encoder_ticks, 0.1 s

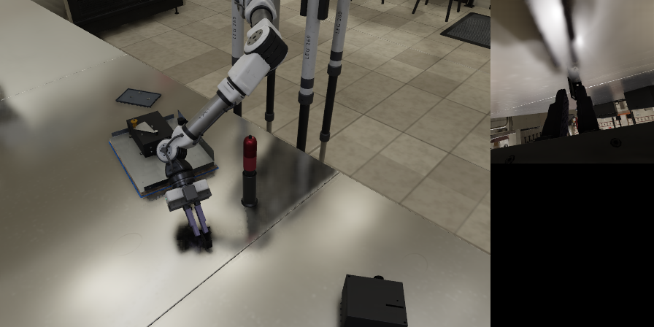R joints -42 94 131 82 135 71 54, 863 242 29, 39 69 -61, -87 49 0, 12. Torso joints 672. Base. Camera 1393 739 856, -64 -43 -64, -56 83 0
1574,3112,3541,2983,3589,2855,2659,12,672,0,0,2048

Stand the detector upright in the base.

1578,3104,3543,2964,3588,2848,2664,12,672,0,0,2048
